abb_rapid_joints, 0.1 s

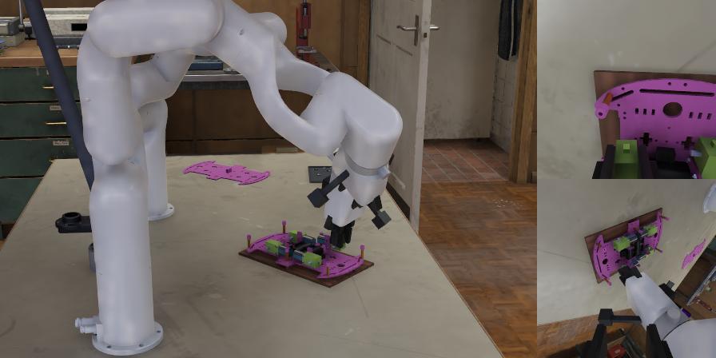R joints 2 -3 -11 128 50 73 117, 481 -234 235, 1 75 -66, -50 58 64, 34. L joints 43 38 -1 89 -8 65 1, 496 -33 71, -6 23 -97, -72 -68 -12, 18. Camera 208 -1636 709, 8 95 -30, 100 -8 0
T_ROB_R: MoveAbsJ [2.1,-3.3,-11.3,128.5,49.6,73.0,117.2], vmax, fine, tool0;
T_ROB_R: g_MoveTo 34.0;
T_ROB_L: MoveAbsJ [43.2,37.6,-0.6,89.0,-8.1,65.2,0.7], vmax, fine, tool0;
T_ROB_L: g_MoveTo 18.1;

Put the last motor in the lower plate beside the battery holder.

T_ROB_R: MoveAbsJ [2.1,-3.3,-11.3,128.5,49.6,73.0,117.3], vmax, fine, tool0;
T_ROB_L: MoveAbsJ [43.3,37.8,-0.6,89.3,-8.1,64.9,0.8], vmax, fine, tool0;
T_ROB_L: g_MoveTo 8.5;
